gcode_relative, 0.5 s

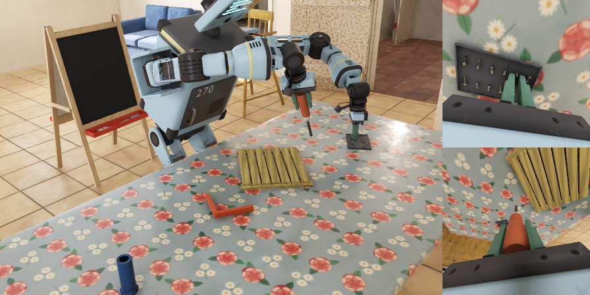R 583 -19 290, -4 43 -90, -87 -46 -18, 34. L 556 420 16, 1 1 -100, -60 80 0, 8. Base. Camera 1414 -1212 810, -66 62 -43, 70 71 -4

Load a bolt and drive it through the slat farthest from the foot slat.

T1 G91 G1 X0.0 Y0.0 Z0.0 A0.0 B0.0 C0.0 S0.0
T2 G91 G1 X-0.3 Y-0.4 Z-0.3 A0.0 B0.0 C0.0 S6.4
